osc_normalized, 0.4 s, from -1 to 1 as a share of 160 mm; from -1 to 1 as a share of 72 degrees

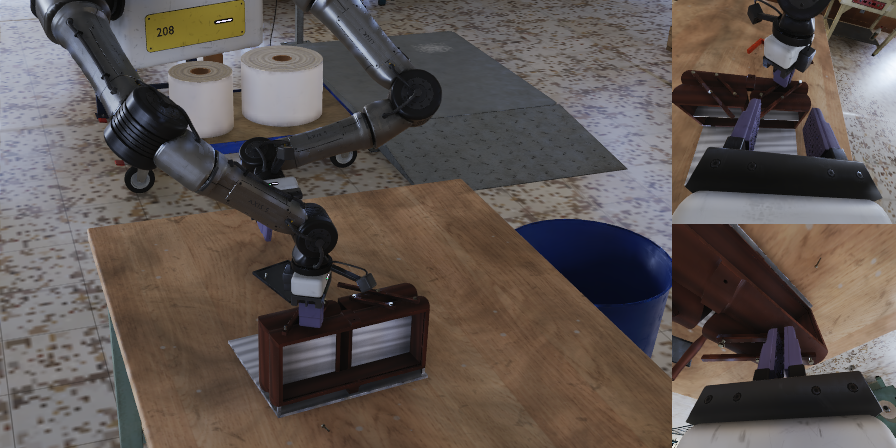R 508 -22 179, 0 0 -100, 70 -72 0, 6. L 351 24 274, 90 -26 -36, -27 -96 0, 54. Base. Camera 1778 -906 1174, -71 52 -46, 58 81 2

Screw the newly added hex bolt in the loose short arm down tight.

[0.001, -0.005, 0.000, -0.005, 0.003, -0.707, 1.00, 0.000, 0.000, 0.000, 0.000, 0.000, 0.000, -0.15, 0.000, 0.000, 0.000]
